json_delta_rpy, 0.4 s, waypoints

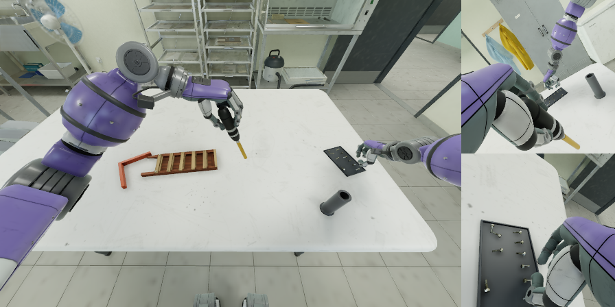R 555 -534 796, 3 0 -100, 96 -27 3, 7, tips 18 31 106, 18 62 108, 6 43 74, -10 40 66. L 488 3 1049, 1 -39 -92, -11 91 -39, 22, tips 16 -25 124, 24 -62 125, 6 -61 126, -10 -43 56. Base. Head 0 50. Camera 164 0 1307, 64 0 -77, 0 -100 0

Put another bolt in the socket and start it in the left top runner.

{"right": {"position": {"x": -1.0, "y": -3.2, "z": -13.0}, "rotation": {"roll": -0.6, "pitch": 0.1, "yaw": 0.0}, "thumb": {"thumb_x": 0.0, "thumb_y": 0.4, "thumb_z": -0.2}, "index": {"index_x": -0.1, "index_y": -0.1, "index_z": -0.1}, "middle": {"middle_x": -0.1, "middle_y": 0.2, "middle_z": 0.9}, "ring": {"ring_x": 0.0, "ring_y": 0.0, "ring_z": 0.8}}, "left": {"position": {"x": -0.1, "y": 0.0, "z": 0.9}, "grip": 0.08, "thumb": {"thumb_x": 1.7, "thumb_y": -22.0, "thumb_z": -6.9}, "index": {"index_x": -2.2, "index_y": 9.1, "index_z": -3.0}, "middle": {"middle_x": -0.3, "middle_y": 11.5, "middle_z": -5.9}, "ring": {"ring_x": 0.0, "ring_y": -0.1, "ring_z": 0.0}}}
